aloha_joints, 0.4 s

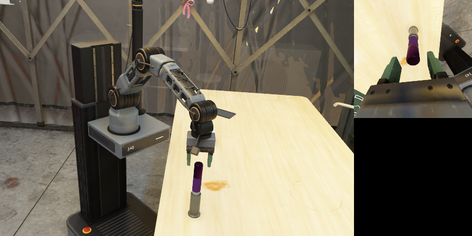R joints 6 38 74 0 67 40, 604 -58 997, 1 0 -100, -73 -69 -1, 60. Torso joints 494. Base. Camera 1265 -820 1613, -65 63 -41, 68 73 5
[0.106, 0.669, 1.295, -0.004, 1.175, 0.706, 0.64, 0.494, 0.000, 0.000, 0.000]

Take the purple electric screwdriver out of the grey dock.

[0.105, 0.710, 1.343, -0.004, 1.088, 0.706, 0.56, 0.494, 0.000, 0.000, 0.000]
